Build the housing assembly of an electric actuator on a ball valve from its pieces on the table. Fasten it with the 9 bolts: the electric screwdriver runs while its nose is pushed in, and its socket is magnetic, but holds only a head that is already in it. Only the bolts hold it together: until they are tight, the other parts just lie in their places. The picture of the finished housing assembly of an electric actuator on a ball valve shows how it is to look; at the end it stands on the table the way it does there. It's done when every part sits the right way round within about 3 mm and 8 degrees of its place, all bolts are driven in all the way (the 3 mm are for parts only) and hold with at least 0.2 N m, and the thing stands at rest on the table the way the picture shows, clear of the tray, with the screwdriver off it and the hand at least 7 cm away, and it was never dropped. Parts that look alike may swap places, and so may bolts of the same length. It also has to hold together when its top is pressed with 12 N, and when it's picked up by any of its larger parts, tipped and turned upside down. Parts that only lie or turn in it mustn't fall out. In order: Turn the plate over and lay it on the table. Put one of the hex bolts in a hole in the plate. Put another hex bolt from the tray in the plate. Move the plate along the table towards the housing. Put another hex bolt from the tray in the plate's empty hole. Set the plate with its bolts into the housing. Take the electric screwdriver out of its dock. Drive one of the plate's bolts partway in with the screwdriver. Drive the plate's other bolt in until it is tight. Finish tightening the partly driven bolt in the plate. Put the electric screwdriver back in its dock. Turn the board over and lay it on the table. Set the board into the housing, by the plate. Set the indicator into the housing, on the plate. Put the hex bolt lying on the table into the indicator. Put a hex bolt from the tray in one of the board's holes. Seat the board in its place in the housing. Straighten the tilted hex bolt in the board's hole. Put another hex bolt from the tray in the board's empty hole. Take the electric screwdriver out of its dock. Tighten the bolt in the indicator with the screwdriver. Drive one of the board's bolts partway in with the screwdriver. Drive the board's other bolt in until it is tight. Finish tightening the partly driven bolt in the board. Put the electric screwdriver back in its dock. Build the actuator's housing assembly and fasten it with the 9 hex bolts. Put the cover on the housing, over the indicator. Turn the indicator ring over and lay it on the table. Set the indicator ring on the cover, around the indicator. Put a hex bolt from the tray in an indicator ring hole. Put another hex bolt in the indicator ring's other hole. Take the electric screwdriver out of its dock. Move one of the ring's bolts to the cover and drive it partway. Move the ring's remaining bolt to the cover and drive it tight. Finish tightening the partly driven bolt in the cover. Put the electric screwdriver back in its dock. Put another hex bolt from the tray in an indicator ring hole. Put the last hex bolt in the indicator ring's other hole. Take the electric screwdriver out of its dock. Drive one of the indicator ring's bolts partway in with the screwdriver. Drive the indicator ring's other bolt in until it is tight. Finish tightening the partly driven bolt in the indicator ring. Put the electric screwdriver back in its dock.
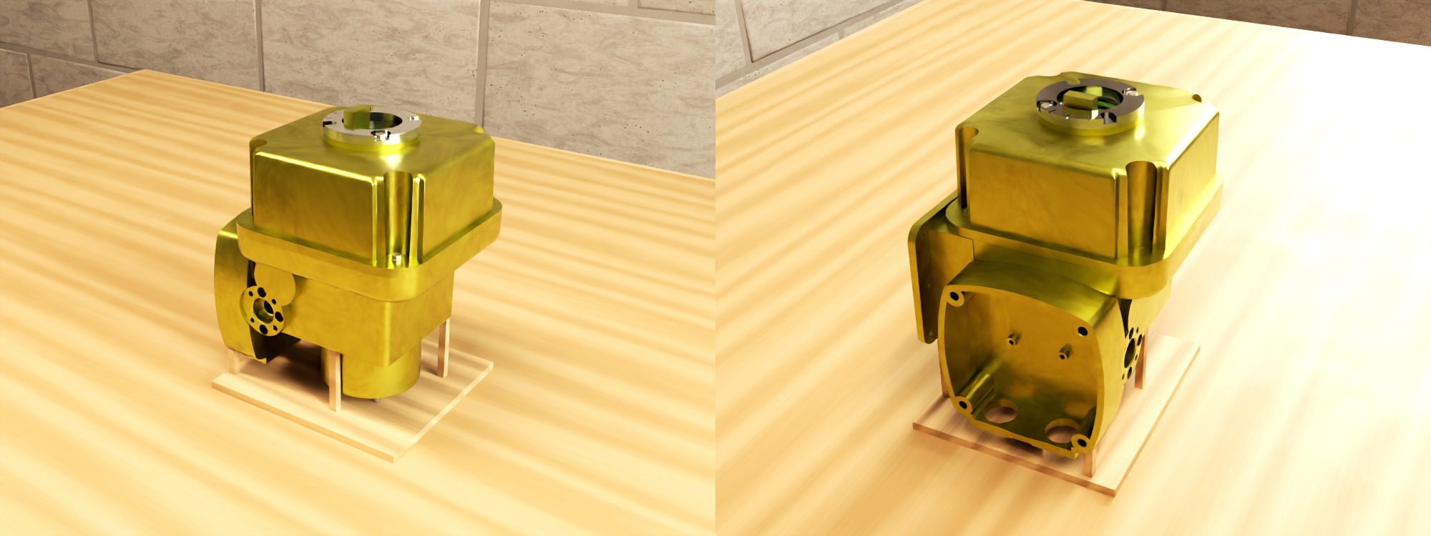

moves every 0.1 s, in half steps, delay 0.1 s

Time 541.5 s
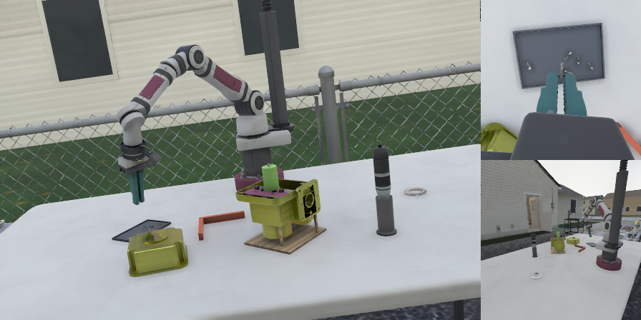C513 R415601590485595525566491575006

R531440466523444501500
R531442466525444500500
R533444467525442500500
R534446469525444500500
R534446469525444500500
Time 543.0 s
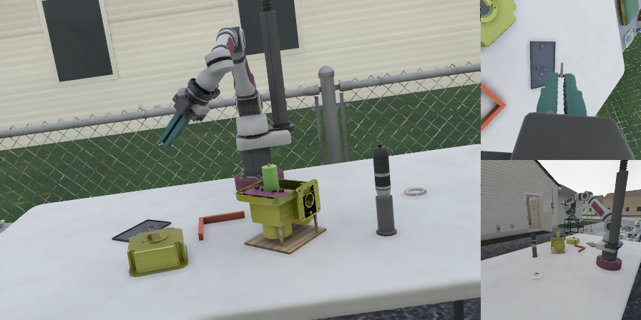C513 R445557562432570521441430540006

R544468467531448509500
R546470468531448511500
R546474470530450513500
R549476472530450513500
R547476472530450513500
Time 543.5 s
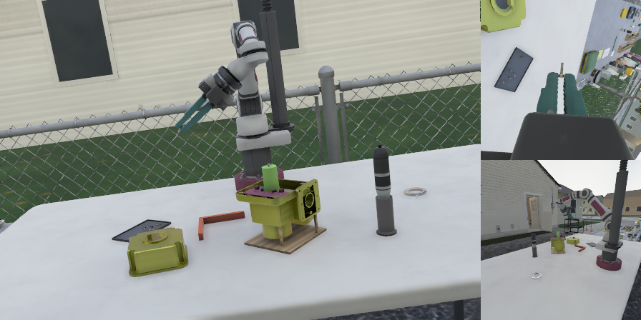C513 R458549553419559502441420486006

R547478474530450515500
R549480474531450517500
R549482474529450520500
R550486476527450520500
R550490478528450522500
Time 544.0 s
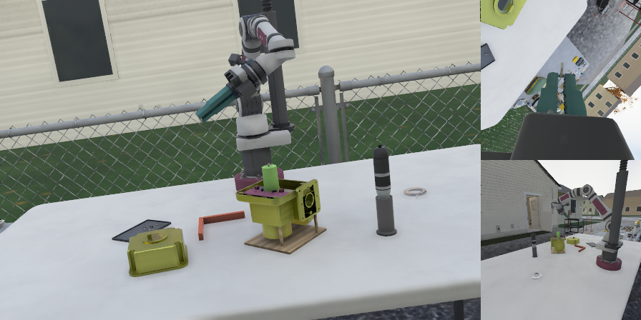C513 R472543546415548478472424441006

R553496479528452522500
R555502479528452524500
R555506479527452526500
R555510481525452527500
R555518483523452527500
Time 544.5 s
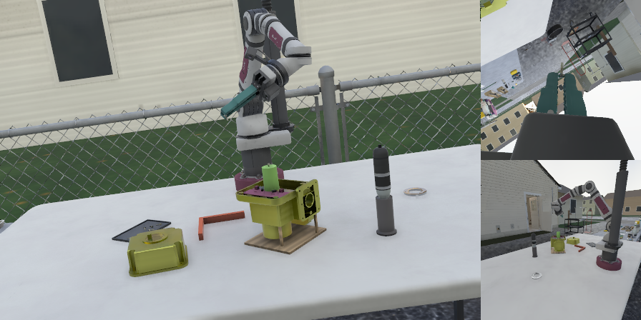C513 R488543539423537448527445421006

R554526483522452530500
R554536485522452532500
R555548489520454532500
R552560492518456531500
R546572493515460527500
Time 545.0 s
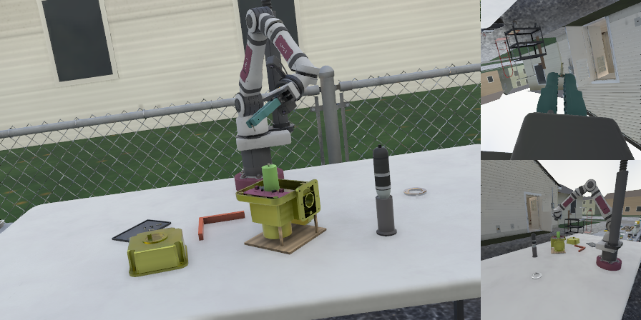C513 R503552535442529424572476435006

R540584495512466524500
R531592499509472520500
R522590499508478515500
R514582499504486509500
R508570500503492503500
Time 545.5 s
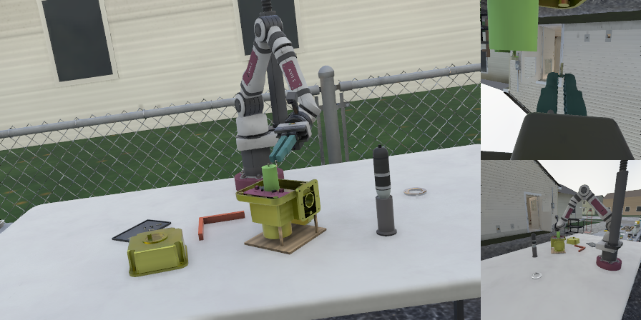C513 R512576534458526413590498456006

R504554501502496501500
R502534501500498502500
R500518500
hold
R500500500
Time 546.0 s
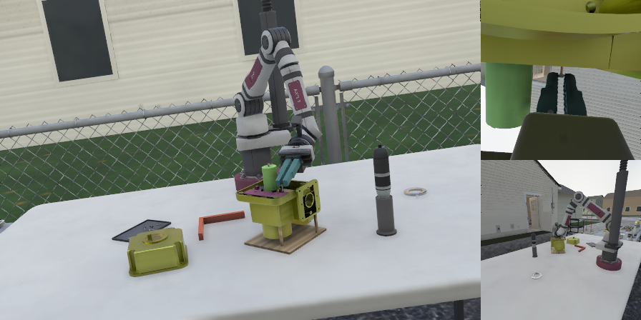C513 R513587535461526412591500459006

hold
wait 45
R500502500
R500506500495500497500
R500510500492500494500
hold
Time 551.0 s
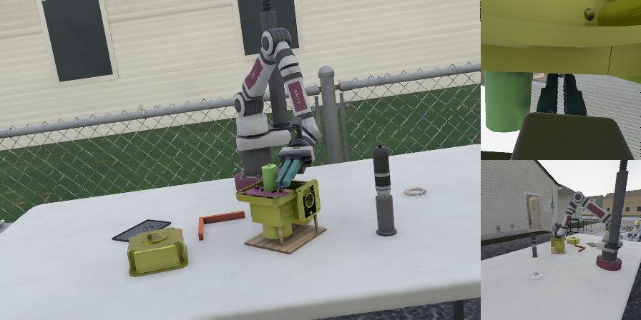C513 R513587534461525411591498459006

hold
R500500500498500500500
hold
hold
hold
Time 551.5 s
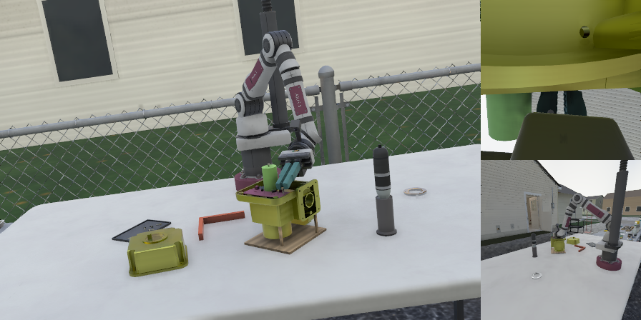C513 R513588534461523411591495459006

R500502500
R500506500
R500508500
R500506500
R500506500
hold
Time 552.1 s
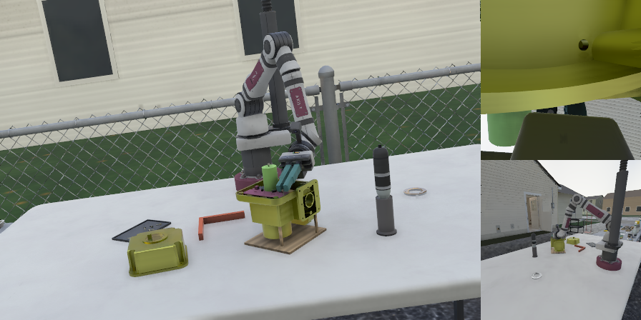C513 R513589535461523411591496459006

R500502500
hold
hold
hold
hold
hold
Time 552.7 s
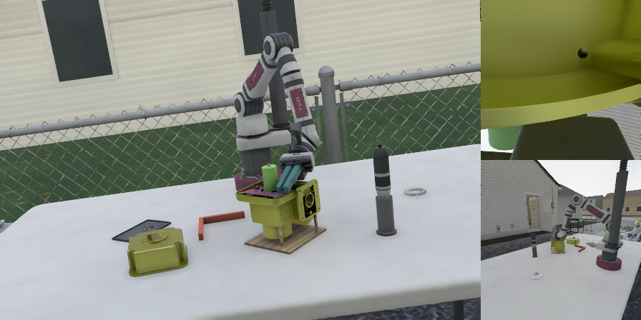C513 R513590535461523411591495459006

hold
R500500502500500498500
hold
hold
hold
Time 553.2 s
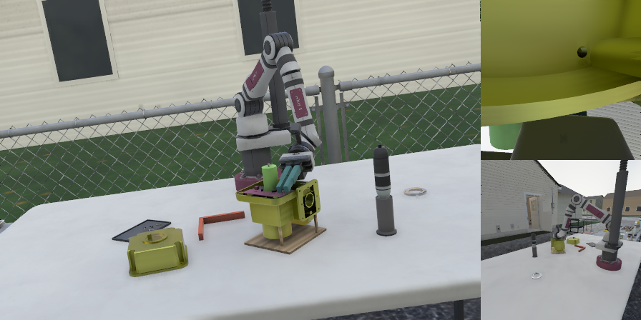C513 R513590535462523411591495459006

hold
hold
R500500500500500500514
R500500500500500500504
hold
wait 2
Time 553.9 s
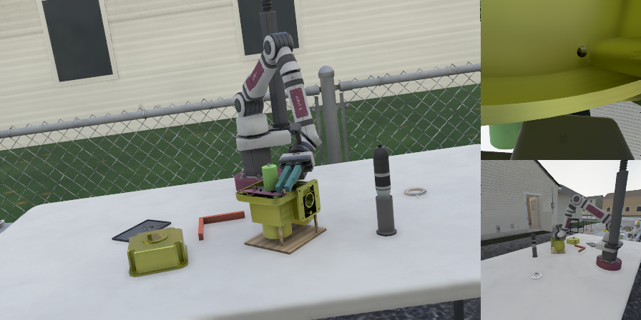C513 R513590535462523411591495459010

hold
hold
hold
hold
hold
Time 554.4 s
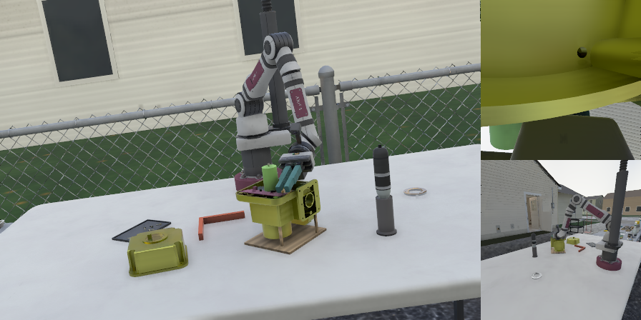C513 R513590535462523411591495459010

hold
hold
hold
hold
hold
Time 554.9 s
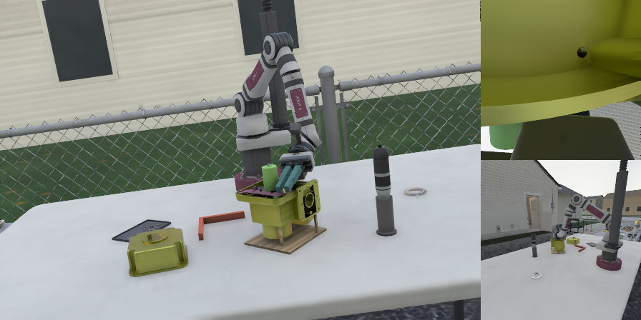C513 R513590535462523411591495459010

hold
hold
hold
hold
hold
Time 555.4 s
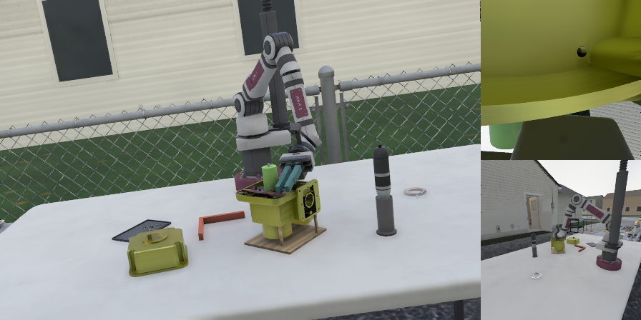C513 R513590535461523411591495459010

hold
hold
hold
hold
hold
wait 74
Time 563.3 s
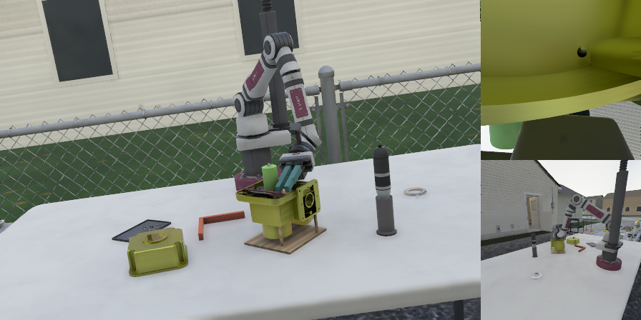C513 R513590535462523411591495459010

hold
hold
hold
hold
hold
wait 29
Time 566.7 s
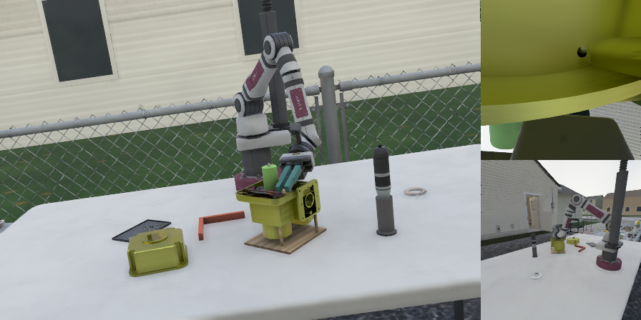C513 R513590535462523411591495459010

hold
hold
hold
hold
hold
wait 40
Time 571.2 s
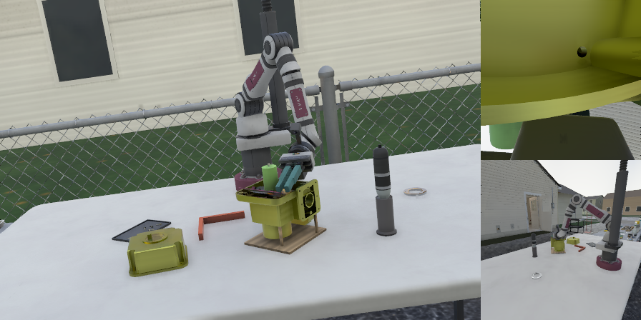C513 R513590535462523411591495459010

hold
hold
hold
hold
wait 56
R500498500
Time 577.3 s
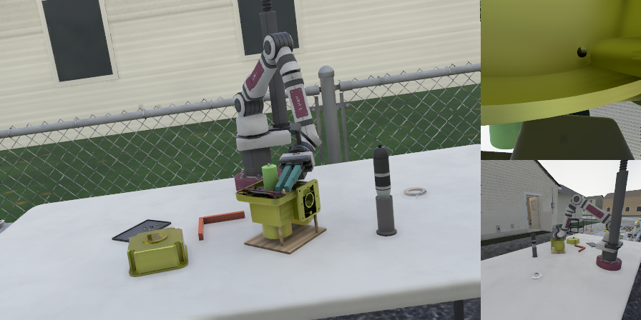C513 R513590535462523411591495459010

R498498500
R498498500
R498496500
R500494500
R500494500
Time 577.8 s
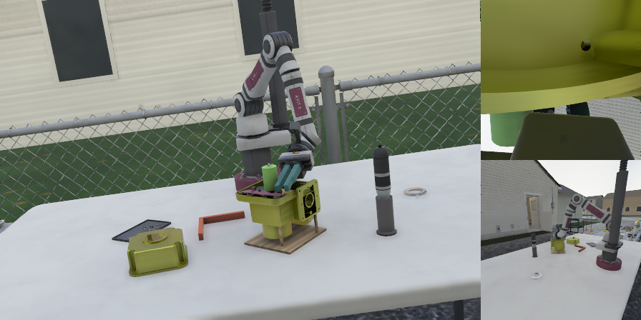C513 R513589535462523411591495459010

R500494500
R500492500
R500492500
R500490500
R500490500
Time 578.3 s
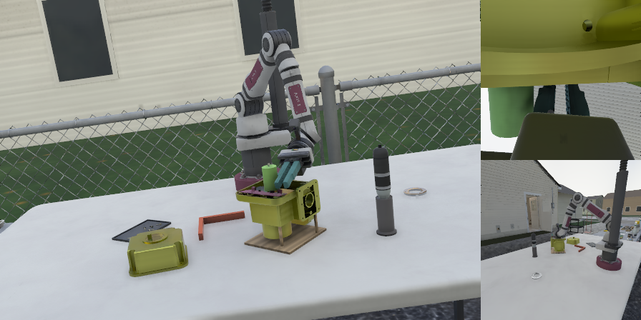C513 R513587535462523411591495459010

hold
hold
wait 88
R500494498501500498500
R499488496502502491500
R499476496504506483500
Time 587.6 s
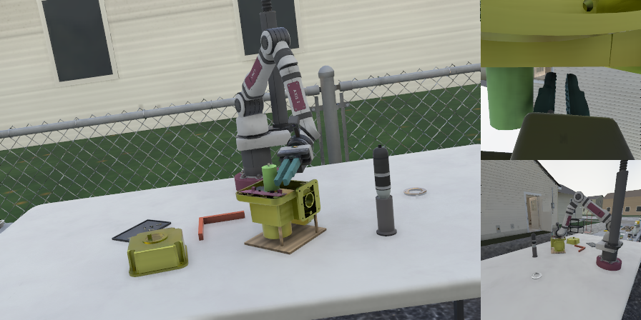C513 R513585534462525411591492459010

R499466494506510474507
R494458493510516463500
R490452494512522454500
R489448498511526450500
R490450502511528450500
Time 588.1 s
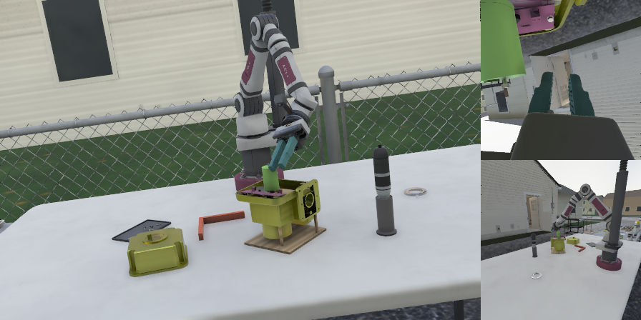C513 R511573533460547421574466442017

R489456507513530450500
R488460509513532452500
R487464515514536454500
R487470522514538454500
R486478526514540457500
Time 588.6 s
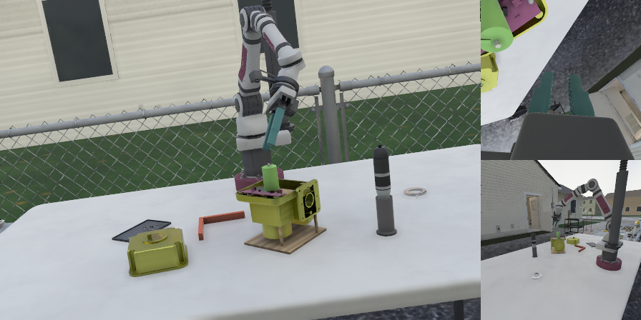C513 R508563536465571438536450422017

R484480528515542459500
R485488532517544461500
R486498534518546463500
R484514537519548467500
R485530539519548469500
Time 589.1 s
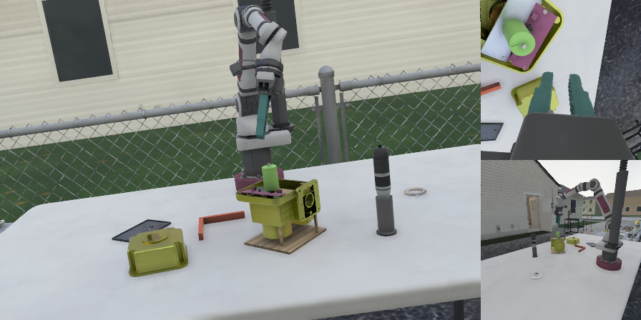C513 R504560545476591465478460411017

R482548537520544473500
R481566533517540477500
R481576525515532484500
R483578516512522489500
R488568509506514492500
